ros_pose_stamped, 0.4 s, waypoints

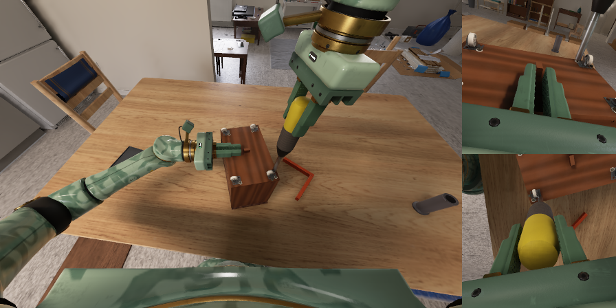R 371 -118 368, -2 9 -100, 99 13 -1, 37. L 439 -18 194, 4 -100 -2, -100 -4 0, 10. Base. Head 0 54. Camera 156 0 561, 59 0 -81, 0 -100 0
right_pose: {position: {x: 0.3712, y: -0.1175, z: 0.3681}, orientation: {x: -0.658, y: -0.752, z: -0.028, w: 0.036}}
right_gripper: {position: 0.0370}
left_pose: {position: {x: 0.4386, y: -0.0180, z: 0.1938}, orientation: {x: 0.517, y: -0.495, z: 0.504, w: 0.483}}
left_gripper: {position: 0.0104}
base: {forward: 0.0000, left: 0.0000, turn_left: 0.000}
head: {pan: 0.000, tilt: 0.941}

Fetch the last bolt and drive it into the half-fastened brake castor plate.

right_pose: {position: {x: 0.3717, y: -0.1176, z: 0.3657}, orientation: {x: -0.658, y: -0.752, z: -0.029, w: 0.037}}
right_gripper: {position: 0.0000}
left_pose: {position: {x: 0.4387, y: -0.0175, z: 0.1930}, orientation: {x: 0.517, y: -0.496, z: 0.505, w: 0.481}}
head: {pan: 0.000, tilt: 0.939}
